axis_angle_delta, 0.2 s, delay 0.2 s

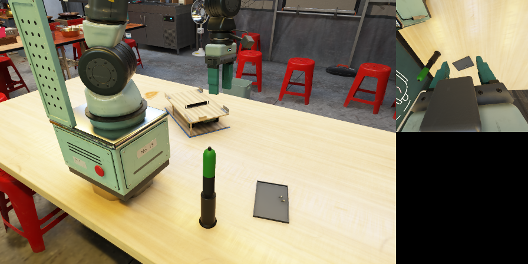R 228 -223 288, -12 -8 -99, 99 -4 -12, 66. Camera -430 -567 579, 72 46 -51, 54 -84 -1

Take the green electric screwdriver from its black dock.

position: -4.3 -2.9 1.8; rotation: -0.05 0.00 -1.00 16.2
